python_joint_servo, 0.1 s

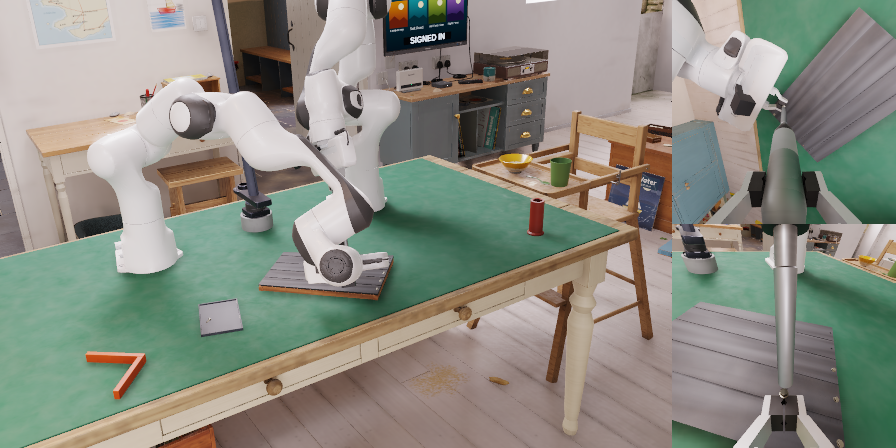R joints 31 55 -14 81 58 97 25, 550 2 79, -73 53 -43, 53 84 12, 2. L joints 40 -5 -1 143 -24 23 -35, 467 29 260, 38 -11 -92, -92 5 -38, 30. Camera 1823 -744 797, -81 45 -38, 51 86 -5
right.servo_j([0.545, 0.963, -0.236, 1.418, 1.017, 1.697, 0.430])
right.gripper.move(0.002)
left.servo_j([0.693, -0.084, -0.011, 2.493, -0.418, 0.395, -0.606])
left.gripper.move(0.030)

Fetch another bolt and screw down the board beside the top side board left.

right.servo_j([0.548, 0.955, -0.235, 1.425, 1.017, 1.696, 0.433])
right.gripper.move(0.000)
left.servo_j([0.693, -0.086, -0.011, 2.494, -0.419, 0.394, -0.605])
left.gripper.move(0.000)
